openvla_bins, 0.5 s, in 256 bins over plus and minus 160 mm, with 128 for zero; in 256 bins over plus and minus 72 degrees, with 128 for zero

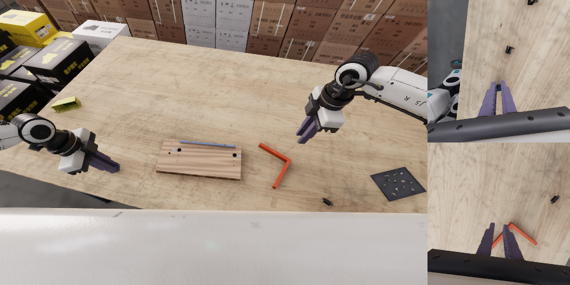R 305 -20 581, 0 52 86, -10 85 -51, 22. L -366 91 611, 20 48 85, -18 -84 51, 12. Base. Camera 595, 0 -52 -86

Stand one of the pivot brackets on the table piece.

128 128 128 128 128 128 43 150 94 79 112 120 83 20 128 128 128
